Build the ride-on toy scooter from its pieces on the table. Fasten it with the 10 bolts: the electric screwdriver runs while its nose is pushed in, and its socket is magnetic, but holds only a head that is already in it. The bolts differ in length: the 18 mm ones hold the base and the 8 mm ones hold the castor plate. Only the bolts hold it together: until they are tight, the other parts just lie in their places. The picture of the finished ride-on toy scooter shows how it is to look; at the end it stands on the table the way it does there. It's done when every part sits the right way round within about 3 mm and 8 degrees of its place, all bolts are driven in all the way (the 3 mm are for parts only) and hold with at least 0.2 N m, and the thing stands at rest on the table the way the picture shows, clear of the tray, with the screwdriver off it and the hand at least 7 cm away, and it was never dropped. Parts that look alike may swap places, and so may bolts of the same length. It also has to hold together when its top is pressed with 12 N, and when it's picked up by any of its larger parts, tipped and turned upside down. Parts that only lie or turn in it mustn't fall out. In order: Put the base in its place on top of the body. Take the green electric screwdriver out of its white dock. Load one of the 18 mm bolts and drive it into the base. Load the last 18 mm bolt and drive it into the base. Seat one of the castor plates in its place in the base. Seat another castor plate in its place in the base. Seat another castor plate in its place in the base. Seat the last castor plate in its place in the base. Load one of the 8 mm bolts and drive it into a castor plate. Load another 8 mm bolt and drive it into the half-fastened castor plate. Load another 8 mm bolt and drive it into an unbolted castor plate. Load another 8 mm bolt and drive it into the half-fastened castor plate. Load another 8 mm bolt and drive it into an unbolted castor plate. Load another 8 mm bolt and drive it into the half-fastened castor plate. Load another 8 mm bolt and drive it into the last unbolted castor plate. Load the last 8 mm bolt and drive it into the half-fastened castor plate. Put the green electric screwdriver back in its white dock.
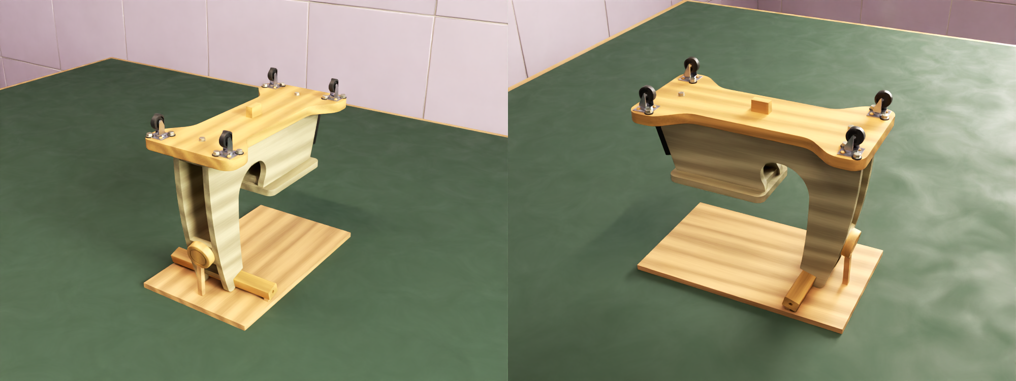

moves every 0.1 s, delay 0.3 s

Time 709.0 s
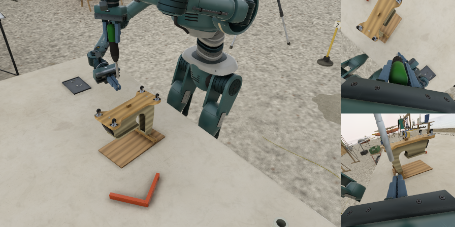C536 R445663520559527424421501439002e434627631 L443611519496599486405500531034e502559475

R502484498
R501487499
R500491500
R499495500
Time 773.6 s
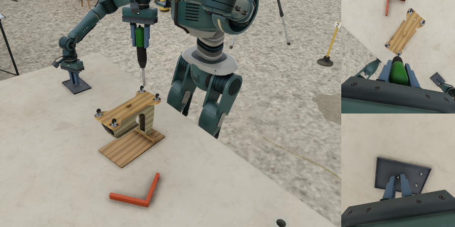C536 R378693578500600499410500543014e422606631 L472606496496599486405501531034e533551453

L500504500
L500505500
L500505500
L501504500
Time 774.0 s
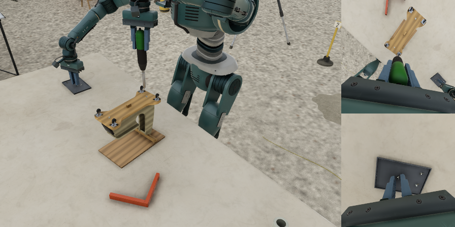C536 R378693578500600499410500543014e422606631 L473609496496599486405501531034e532553453

L501504500
L501506500
L501505500
L500498500
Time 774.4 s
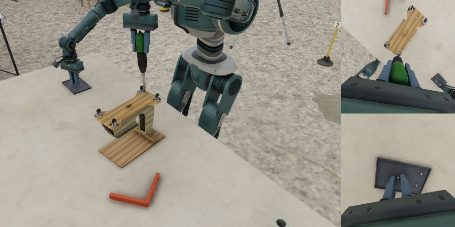C536 R378693578500600499410500543014e422606631 L473611496496599487405500531034e532554452

hold
hold
hold
hold
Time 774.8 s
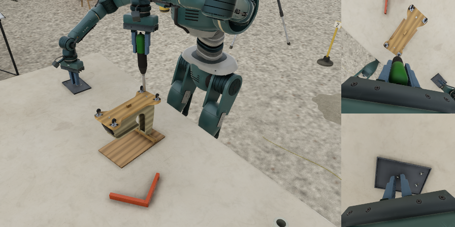C536 R378693578500600499410500543014e422606631 L473612496496599487405500531034e532554452

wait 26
L500500500
L500504500
L500508500
hold
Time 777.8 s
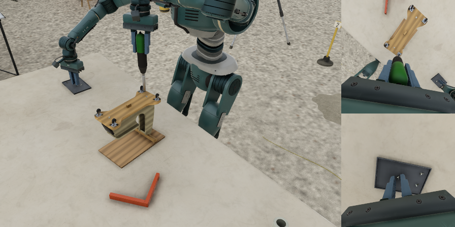C536 R378693578500600499410500543014e422606631 L473612496496599487405500531034e532554452

hold
hold
L501504500
L501505500
